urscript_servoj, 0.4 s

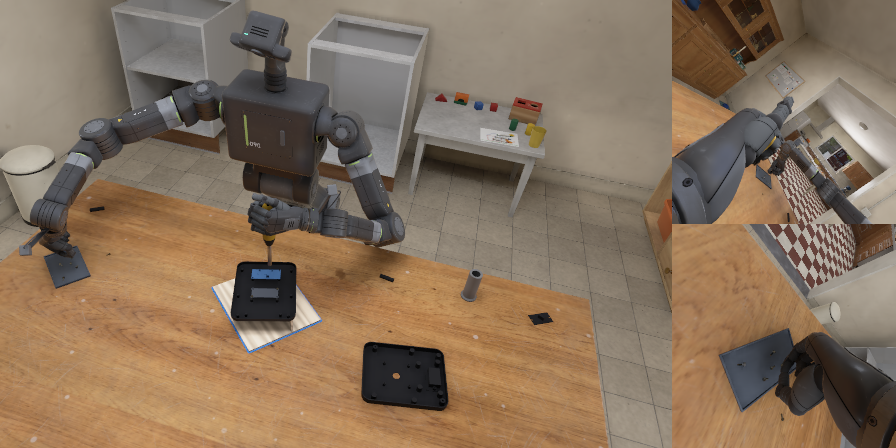R joints 73 50 -77 64 63 -103 104, 485 -465 44, -25 28 -93, -17 -95 -24, 0, tips 17 39 106, 19 52 108, 6 45 63, -10 43 56, -22 42 51. L joints 20 33 -8 123 107 -41 42, 401 79 347, -24 -96 15, -96 22 -15, 0, tips 66 -95 79, 22 -43 78, 5 -39 76, -11 -39 75, -29 -46 75. Torso joints 262. Base. Camera 1317 509 1126, -75 -17 -65, -28 96 7
servoj([1.2720, 0.8786, -1.3383, 1.1107, 1.0964, -1.8056, 1.8191]) # right
rq_move(255) # right
set_thumb([0.017, 0.039, 0.106]) # right
set_index([0.019, 0.052, 0.108]) # right
set_middle([0.006, 0.045, 0.063]) # right
set_ring([-0.010, 0.043, 0.056]) # right
set_little([-0.022, 0.042, 0.051]) # right
servoj([0.3419, 0.5784, -0.1446, 2.1466, 1.8627, -0.7230, 0.7309]) # left
rq_move(255) # left
set_thumb([0.066, -0.095, 0.079]) # left
set_index([0.022, -0.043, 0.078]) # left
set_middle([0.005, -0.039, 0.076]) # left
set_ring([-0.011, -0.039, 0.075]) # left
set_little([-0.029, -0.046, 0.075]) # left
set_torso([0.262])
set_base([0.000, 0.000, 0.0000])

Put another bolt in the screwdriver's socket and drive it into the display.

servoj([1.2799, 0.9206, -1.3363, 1.1409, 1.2587, -1.7808, 1.3927]) # right
set_thumb([0.020, 0.059, 0.092]) # right
set_index([0.024, 0.033, 0.093]) # right
set_little([-0.021, 0.042, 0.051]) # right
servoj([0.3956, 0.5925, -0.2402, 2.1780, 1.7113, -0.6347, 0.9070]) # left
set_thumb([0.065, -0.096, 0.080]) # left
set_index([0.022, -0.043, 0.074]) # left
set_middle([0.005, -0.040, 0.071]) # left
set_ring([-0.011, -0.041, 0.071]) # left
set_little([-0.029, -0.046, 0.073]) # left
